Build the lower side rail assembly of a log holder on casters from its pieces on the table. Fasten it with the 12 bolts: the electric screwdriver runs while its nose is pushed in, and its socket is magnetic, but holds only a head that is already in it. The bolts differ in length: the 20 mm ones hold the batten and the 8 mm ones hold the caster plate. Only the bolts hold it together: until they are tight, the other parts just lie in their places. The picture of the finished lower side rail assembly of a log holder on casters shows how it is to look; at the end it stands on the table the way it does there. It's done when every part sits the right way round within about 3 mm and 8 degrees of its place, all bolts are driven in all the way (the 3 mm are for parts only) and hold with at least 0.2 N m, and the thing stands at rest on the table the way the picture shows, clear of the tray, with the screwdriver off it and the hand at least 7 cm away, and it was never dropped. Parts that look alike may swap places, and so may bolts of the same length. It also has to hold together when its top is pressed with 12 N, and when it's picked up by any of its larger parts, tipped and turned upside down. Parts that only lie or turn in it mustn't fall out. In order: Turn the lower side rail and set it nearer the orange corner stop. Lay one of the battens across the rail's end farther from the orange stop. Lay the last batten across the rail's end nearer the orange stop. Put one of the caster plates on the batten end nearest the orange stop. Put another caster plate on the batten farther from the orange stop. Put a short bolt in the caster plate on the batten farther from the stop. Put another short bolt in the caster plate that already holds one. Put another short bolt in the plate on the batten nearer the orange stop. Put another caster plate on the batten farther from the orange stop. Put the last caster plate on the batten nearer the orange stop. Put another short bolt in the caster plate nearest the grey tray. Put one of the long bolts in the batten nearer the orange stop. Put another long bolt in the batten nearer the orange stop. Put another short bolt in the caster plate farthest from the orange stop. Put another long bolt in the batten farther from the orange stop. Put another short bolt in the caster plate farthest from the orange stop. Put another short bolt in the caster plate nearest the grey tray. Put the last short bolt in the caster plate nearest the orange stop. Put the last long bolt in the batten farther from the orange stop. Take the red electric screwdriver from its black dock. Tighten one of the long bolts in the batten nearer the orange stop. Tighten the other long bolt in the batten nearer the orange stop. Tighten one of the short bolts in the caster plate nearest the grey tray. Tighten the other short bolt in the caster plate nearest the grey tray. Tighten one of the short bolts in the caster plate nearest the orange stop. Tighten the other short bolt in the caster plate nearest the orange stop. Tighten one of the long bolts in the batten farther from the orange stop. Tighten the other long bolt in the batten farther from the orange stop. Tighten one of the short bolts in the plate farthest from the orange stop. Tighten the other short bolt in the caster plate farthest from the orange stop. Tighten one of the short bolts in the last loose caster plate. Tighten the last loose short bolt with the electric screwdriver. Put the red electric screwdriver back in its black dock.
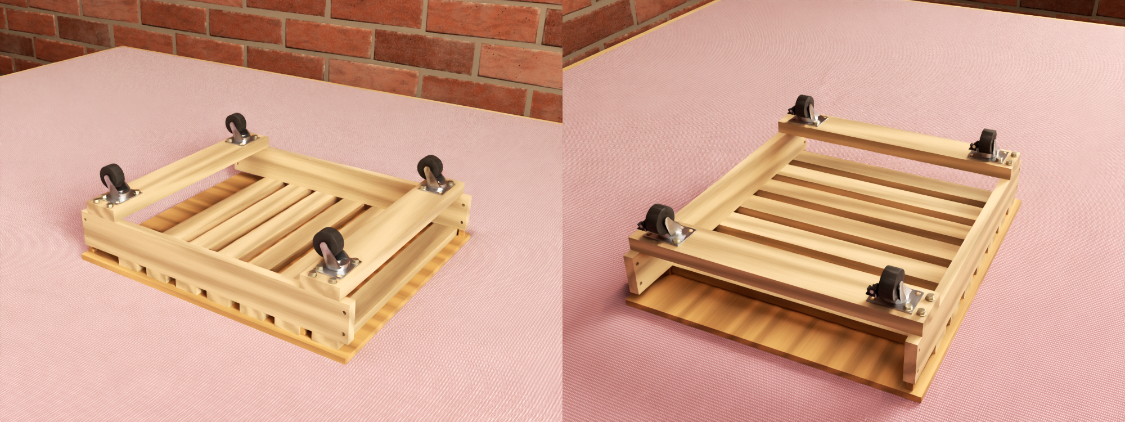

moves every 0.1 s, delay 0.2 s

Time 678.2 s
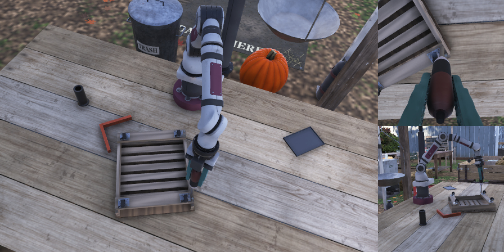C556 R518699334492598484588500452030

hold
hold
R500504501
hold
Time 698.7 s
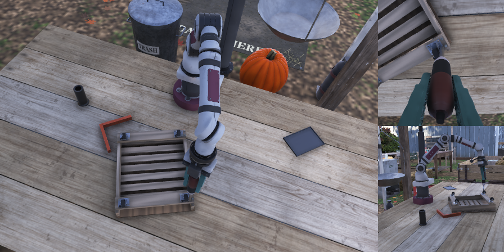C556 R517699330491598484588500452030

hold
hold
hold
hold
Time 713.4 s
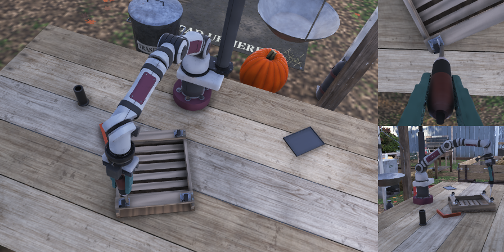C556 R467692324492598483592500460030

R500505500
R499503500
R500503500
R500504500
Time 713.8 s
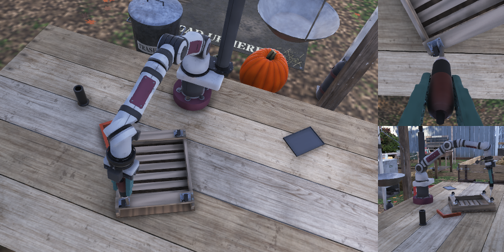C556 R467696324492598483592500460030

R500504500
R500503500
R500505500
R501507500
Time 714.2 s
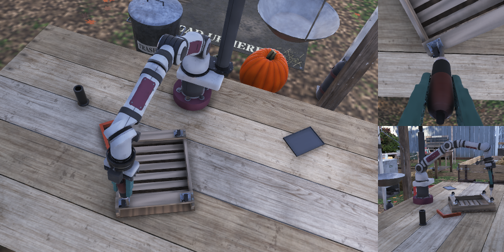C556 R467697324493598483592500460030

R501506501
R500505501
hold
hold
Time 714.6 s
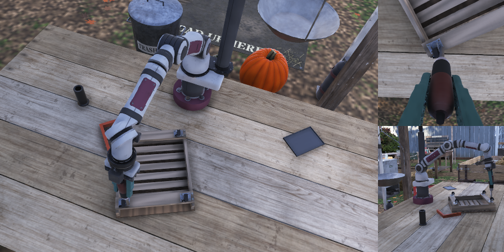C556 R467698324492598483592500460030

hold
R500505501
hold
hold
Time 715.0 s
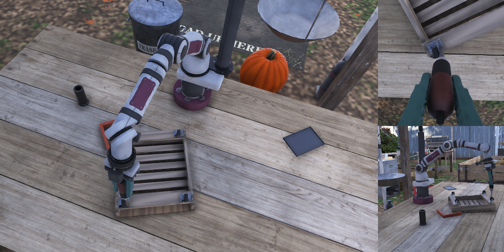C556 R467698324492598483592500460030

R500505501
hold
hold
R500506500
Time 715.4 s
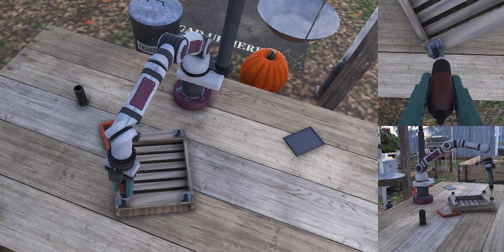C556 R467698324492598483592500460030

hold
hold
R501505501
hold
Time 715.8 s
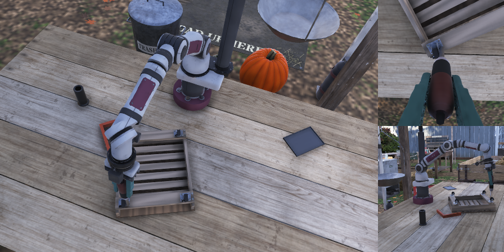C556 R467699324492598483592500460030

R500505501
R499505501501500499500
hold
R500505501
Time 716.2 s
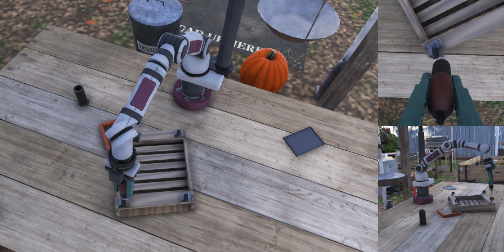C556 R467699324492598483592500460030

hold
R501505500
hold
R500505501
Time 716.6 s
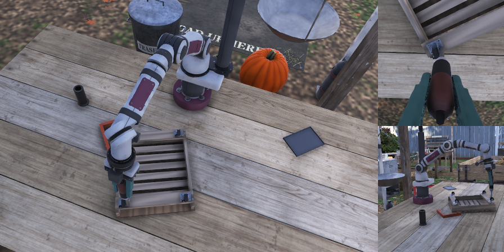C556 R467699324493598483592500460030

hold
hold
hold
hold
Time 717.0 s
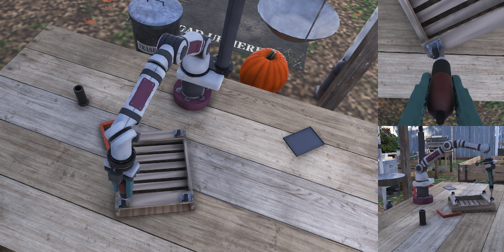C556 R467699324493598483592500460030

hold
hold
hold
hold
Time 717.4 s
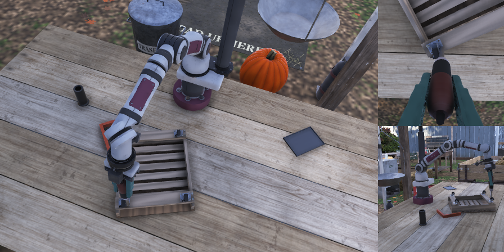C556 R467699324493598483592500460030

hold
hold
hold
hold
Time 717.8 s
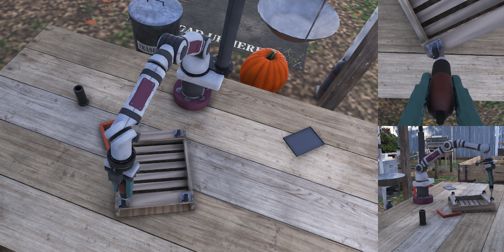C556 R467699324493598483592500460030

hold
hold
R500503501
R500501500
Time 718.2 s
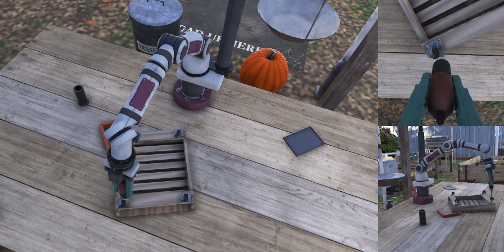C556 R467699324493598483592500460030

R500499500
R500496500
R500491500
R500485500
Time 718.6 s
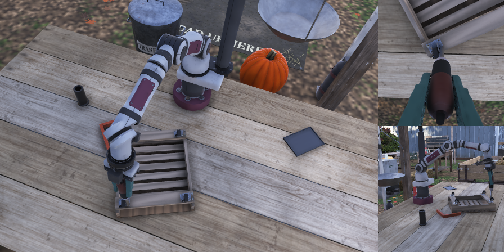C556 R467698324493598483592500460030

R500483500
R500484500
R500486499
R500490500
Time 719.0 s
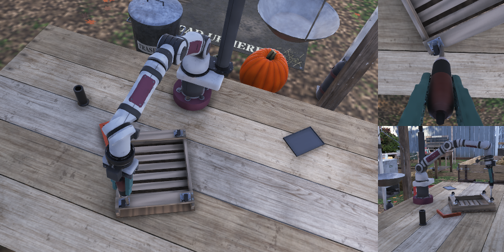C556 R466693324493598483592500460030

R499494501
R495497503500502500500
R491499505500503500500
R489500507500504500500
